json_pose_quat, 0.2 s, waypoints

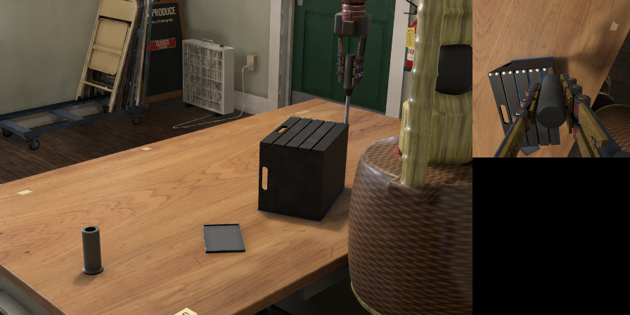R 482 -286 339, 0 0 -100, -94 -35 0, 30. Base. Camera -644 1264 778, 67 -66 -34, -70 -72 1
{"arm": {"position": [0.482, -0.286, 0.339], "rotation": [0.002, 0.820, -0.572, -0.001], "gripper": 0.030}, "base": [0.000, 0.000, 0.000]}

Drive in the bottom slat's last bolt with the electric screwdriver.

{"arm": {"position": [0.482, -0.286, 0.336], "gripper": 0.015}, "base": [0.000, 0.001, 0.000]}
